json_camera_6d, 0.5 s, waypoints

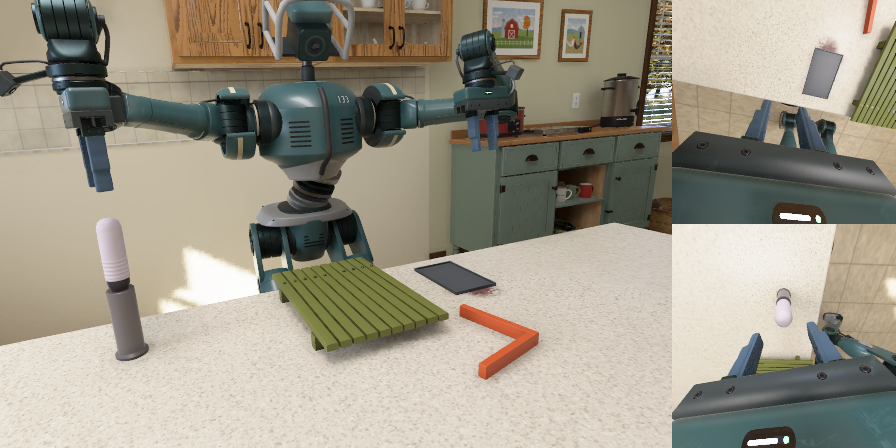R -334 -61 590, 6 97 25, -60 -17 78, 62. L 325 -173 915, 11 99 9, -93 14 -35, 36. Base. Camera 343, -5 -97 -25
{"right": {"position": [-0.334, -0.061, 0.590], "rotation": [-0.801, 0.195, -0.567, -0.597, -0.167, 0.785], "gripper": 0.062}, "left": {"position": [0.325, -0.173, 0.915], "rotation": [0.356, 0.049, -0.933, -0.928, 0.139, -0.346], "gripper": 0.036}, "base": [0.000, 0.000, 0.000]}

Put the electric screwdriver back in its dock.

{"done": true}
